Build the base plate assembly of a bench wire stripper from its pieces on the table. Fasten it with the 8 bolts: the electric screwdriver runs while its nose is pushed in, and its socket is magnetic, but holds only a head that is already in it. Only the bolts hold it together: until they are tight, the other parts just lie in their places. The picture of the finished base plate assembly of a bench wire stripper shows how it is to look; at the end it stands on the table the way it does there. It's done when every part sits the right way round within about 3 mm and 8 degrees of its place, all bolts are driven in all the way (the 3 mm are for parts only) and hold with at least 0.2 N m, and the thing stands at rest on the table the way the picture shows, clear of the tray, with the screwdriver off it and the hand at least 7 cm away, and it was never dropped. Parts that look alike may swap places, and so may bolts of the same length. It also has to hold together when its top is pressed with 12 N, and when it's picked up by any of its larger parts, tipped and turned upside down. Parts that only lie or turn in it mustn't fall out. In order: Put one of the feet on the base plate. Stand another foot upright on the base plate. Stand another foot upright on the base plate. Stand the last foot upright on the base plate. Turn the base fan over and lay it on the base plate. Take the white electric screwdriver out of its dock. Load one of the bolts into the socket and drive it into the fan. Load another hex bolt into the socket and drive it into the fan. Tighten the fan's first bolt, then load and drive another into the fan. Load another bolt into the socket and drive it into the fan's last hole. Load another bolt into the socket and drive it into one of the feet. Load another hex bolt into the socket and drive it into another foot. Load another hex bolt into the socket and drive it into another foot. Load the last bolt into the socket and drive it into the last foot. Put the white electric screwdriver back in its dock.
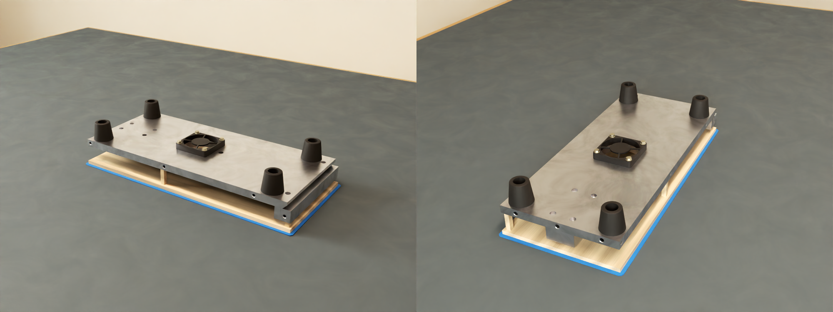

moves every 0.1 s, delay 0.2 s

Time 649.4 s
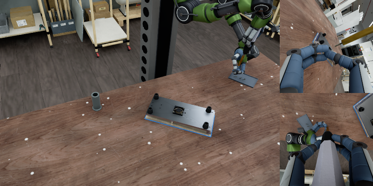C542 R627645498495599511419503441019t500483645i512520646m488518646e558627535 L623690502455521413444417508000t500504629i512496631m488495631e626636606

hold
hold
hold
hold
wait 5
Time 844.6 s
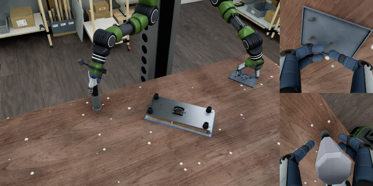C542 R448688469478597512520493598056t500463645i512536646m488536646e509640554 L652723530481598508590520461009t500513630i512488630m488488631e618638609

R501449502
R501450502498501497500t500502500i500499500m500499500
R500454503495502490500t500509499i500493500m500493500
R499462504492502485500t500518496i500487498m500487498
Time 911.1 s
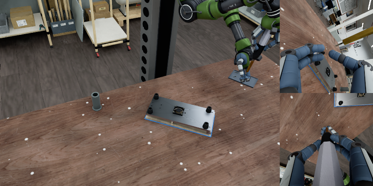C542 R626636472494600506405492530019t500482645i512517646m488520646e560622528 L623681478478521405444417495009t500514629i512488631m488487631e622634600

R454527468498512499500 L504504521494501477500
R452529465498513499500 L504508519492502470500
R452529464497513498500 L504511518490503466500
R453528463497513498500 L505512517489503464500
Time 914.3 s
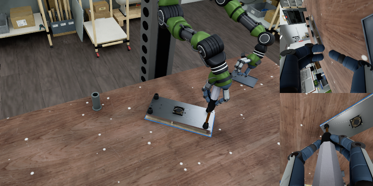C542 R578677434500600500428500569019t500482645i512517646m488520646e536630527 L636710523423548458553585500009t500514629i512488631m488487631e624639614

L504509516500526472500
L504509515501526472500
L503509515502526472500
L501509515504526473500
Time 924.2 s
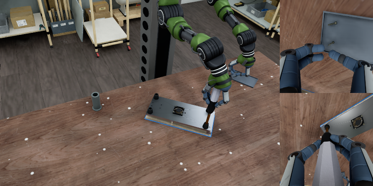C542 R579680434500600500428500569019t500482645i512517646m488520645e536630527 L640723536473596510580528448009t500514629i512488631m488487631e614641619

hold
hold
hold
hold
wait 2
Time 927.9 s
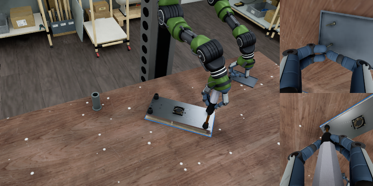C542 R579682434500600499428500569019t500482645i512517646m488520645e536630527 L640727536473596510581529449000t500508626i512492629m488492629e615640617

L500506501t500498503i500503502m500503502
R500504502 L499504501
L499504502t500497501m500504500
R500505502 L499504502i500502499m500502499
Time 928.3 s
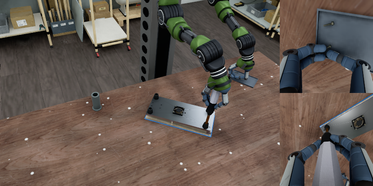C542 R579682433500600499428500569019t500482645i512517646m488520645e536630527 L640729536473596510581528448000t500507628i512493631m488493631e615640616

Lt500498499i500504498m500504498
R500504501 Lt500496497i500505497m500505497
R500504501
L500500501t500499500i500503500m500503499
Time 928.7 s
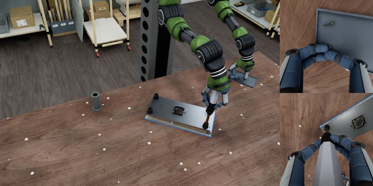C542 R579682434500600499428501569019t500482645i512517646m488520645e536630527 L640729536473596510581528449000t500504627i512495630m488495630e616640616

R500505501 L500497501t500500501i500502501m500502500
L500494501i500502500
L500491501
L500489500t500499500i500502499
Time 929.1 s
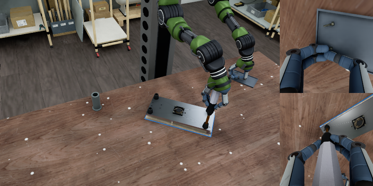C542 R579683433500600499428500569019t500483645i512517645m488520645e536630527 L640729536473596510581528449000t500504628i512497630m488496630e615640616

R499504502 L500489500
L500491500
L500493500t500498499m500503498
hold
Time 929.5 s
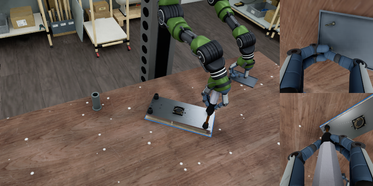C542 R579683433500600500428500569019t500483645i512517646m488520645e536630527 L640726536473596510581528449000t500504628i512497630m488496631e615641617

hold
R500504502
hold
hold
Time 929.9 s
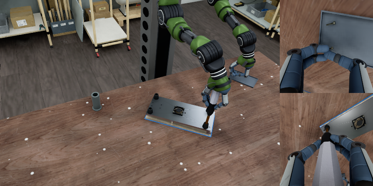C542 R579683433500600499428500569019t500483645i512517646m488520645e536630527 L640724536473596510581528449000t500504628i512497630m488496630e615641618

L500499501
R499504501
hold
hold
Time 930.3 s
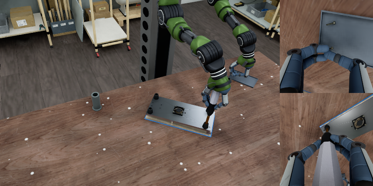C542 R579683434500600499428500569019t500483645i512517646m488520645e536630527 L640724536473596510581528449000t500504628i512497630m488496630e615641618

R500504502
hold
hold
hold
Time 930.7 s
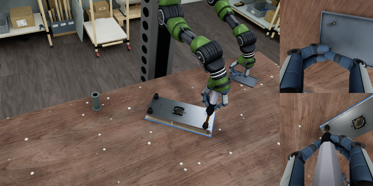C542 R579683433500600499428500569019t500483645i512517646m488520645e536630527 L640724536473596510581528449000t500504628i512497630m488496630e615641618

hold
R499504501
hold
hold
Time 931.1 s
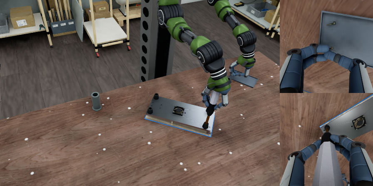C542 R579683434500600499428500569019t500483645i512517646m488520645e536630527 L640724536473596510581528449000t500504628i512497630m488496630e615641618

R500504502
R500504502
hold
hold
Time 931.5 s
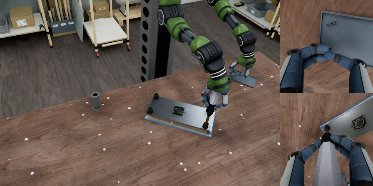C542 R579683433500600499428500569019t500482645i512517645m488520645e536630527 L640724536473596510581528449000t500504628i512497630m488496630e615641618

hold
hold
hold
hold
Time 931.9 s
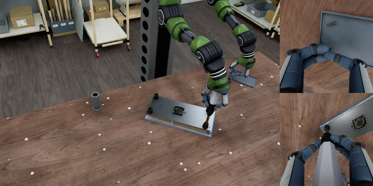C542 R579683433500600499428500569019t500482645i512517645m488520645e536630527 L640724536473596510581528449000t500504628i512497630m488496630e615641618

hold
hold
hold
hold
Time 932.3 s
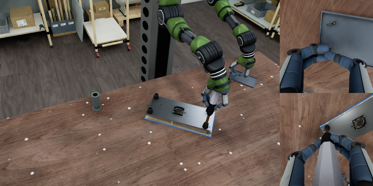C542 R579683433500600499428500569019t500482645i512517645m488520645e536630527 L640724536473596510581528449000t500504628i512497630m488496630e615641618

hold
hold
hold
hold
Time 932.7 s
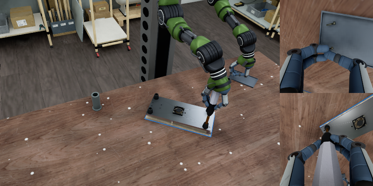C542 R579683433500600499428500569019t500482645i512517645m488520645e536630527 L640724536473596510581528449000t500504628i512497630m488496630e615641618

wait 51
L500499500
R500496502 L499490500500499502500
R500486502 L499481498499497504500
R501477502 L499479495497491511500
R503470502500499499500m500477490 L498482491496484518500
R512462507500496499500 L498486488495478524500t500500501i500501499m500502499
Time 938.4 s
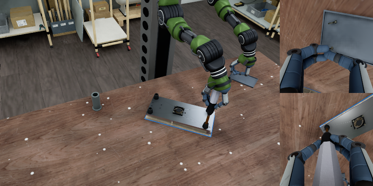C542 R579681434500600500428500569019t500482645i512517646m488520646e536631528 L640720535468594508581532451000t500504628i512497630m488496630e615641619

R524459512500492499500 L497489487495476527500
R534456518501488499500 L498490486496475528500t500499500
R540455522501486499500 L498491486497475529500t500498499i500502499m500503499
R542455525501485499500 L498490485498475529500
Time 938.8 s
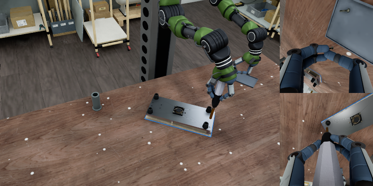C542 R585668437501600500423501564019t500482645i512517646m488520646e538630527 L638716530442581491579553470000t500504628i512497630m488496631e619640616

R542456527501484499500 L496490485500475529500
R540456530501483500500 L495490485501475528500t500500501i500500499m500501499
R539457532501482500500 L495490485503475528500
R538458535501481500500 L495490485504475528500
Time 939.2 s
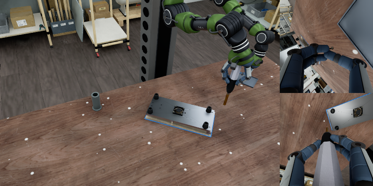C542 R599654445502600501413501549019t500482645i512517646m488520646e544627526 L637712524425558470563577490000t500504628i512497630m488496631e624638612

R537458537501481500500 L495490485505475529500t500498499i500503499m500504498
R535462542500480500500 L495490485506475529500
R534464545500479500500 L494490486507476529500
R533469548500477500500 L494490486508477529500t500501501i500499500m500500499
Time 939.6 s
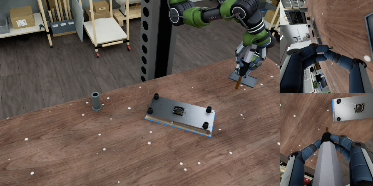C542 R611641457501600501404501528019t500482645i512517646m488520646e551625526 L635709518421534449534593509000t500503629i512497631m488496631e628636609

R531473549499477500500 L493490486509478529500
R525479544499480500500 L493490486510478529500
R519484536499484500500 L493490486510479530500t500500499i500501499m500502499
R511489523500490500500 L493489485511480530500t500499499
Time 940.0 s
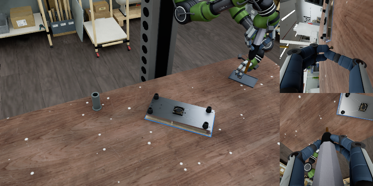C542 R622632473501600500400501503019t500482645i512517646m488520646e557624528 L633705513429514431497597523000t500504629i512496631m488495631e630635607

L493489485512480530500
R500497504500498500500 L492489485513481530500t500498499i500502499m500503499
L492489485513482531500
L492488485513483531500t500496497i500504497m500506497
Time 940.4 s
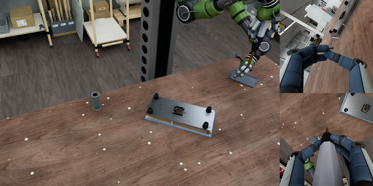C542 R625629479500600500400500494019t500482645i512517646m488520646e558624530 L632702507445502417458586530000t500504628i512497631m488496631e630635606

R499498501 L493488485514484532500t500499500i500500499m500501499
L492488485514485532500
L492488485514486532500
L492488485514487532500m500502499
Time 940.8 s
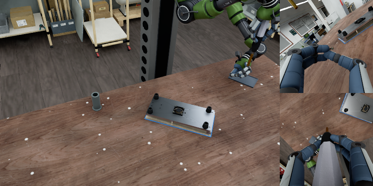C542 R625629479500600500400500494019t500482645i512517646m488520646e558624530 L630698501462498407425559530000t500503628i512497630m488496631e628635605

L492487484514488533500t500497498i500504498m500505497
L493487484515488533500t500498499i500503499m500504498
L493488485515489534500t500501501i500501500m500501500
L493488485514490534500
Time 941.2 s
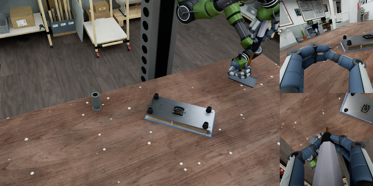C542 R625629479500600500400500494019t500482645i512517646m488520646e558624530 L628694495477502403405521523000t500503628i512497630m488497631e625636605

L493487485513491534500i500499500
L493487485513492534500t500496497i500504497m500505497
L493487485513493535500t500497498i500503498m500504497
L494487484512494536500m500504498
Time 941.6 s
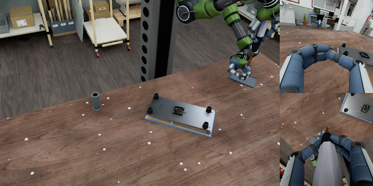C542 R625629479500600500400500494019t500482645i512517646m488520646e558624530 L626690489485511402403480513000t500504629i512497631m488496631e623636605

L495487484511495536500t500501501i500499500m500500499
L494487484511495536500
L494487484510496535500
L495488486508497531500t500496498i500504498m500505498
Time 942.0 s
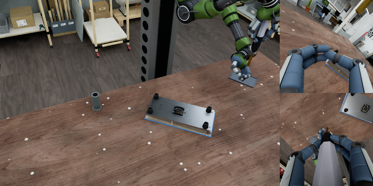C542 R625629479500600500400500494019t500482645i512517646m488520646e558624530 L624687484485518403420441501000t500504629i512496631m488496631e622635602

L496490489506497526500t500499499i500501499m500502499
L498494494504498517500t500496498i500504498m500505498
Lt500501501i500499500m500500499
hold
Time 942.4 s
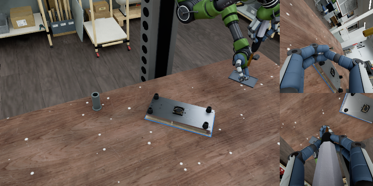C542 R625629478500600500400500494019t500482645i512517646m488520646e558624530 L623684479482521404443418493000t500503628i512497630m488497631e621634599

hold
Lt500496498i500504498m500505498
Lt500499499i500502499m500502499
Lt500496498i500505498m500505498
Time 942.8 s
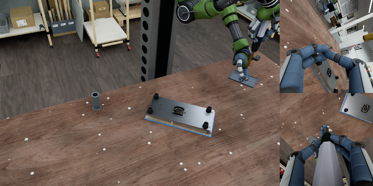C542 R625629479500600500400500494019t500482645i512517646m488520646e558624530 L623683479482521404445417492000t500503629i512496631m488496631e621634599

Lt500502501i500499500m500500499
Li500499500
hold
Lt500499499i500501499m500501499
